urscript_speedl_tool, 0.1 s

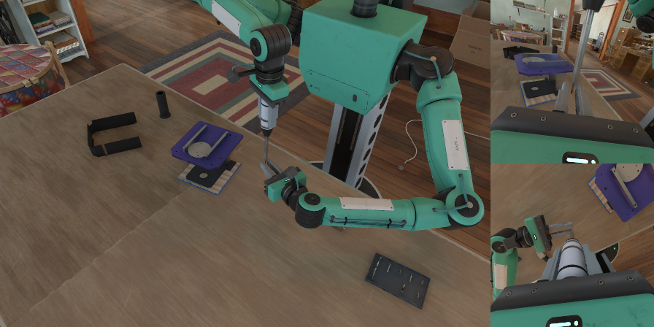R 48 553 726, -1 100 0, -48 0 88, 36. L 51 718 718, -48 8 87, 87 0 48, 12. Base. Camera 883, -1 70 71, 100 2 0

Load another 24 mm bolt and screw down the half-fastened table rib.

speedl(in_tool([0.076, 0.061, -0.009, 0.00, 0.00, 0.00]), a=5) # right
rq_move(194) # right
speedl(in_tool([-0.008, 0.005, -0.099, 0.00, 0.00, 0.00]), a=5) # left
rq_move(228) # left
set_base([0.000, 0.000, 0.00])
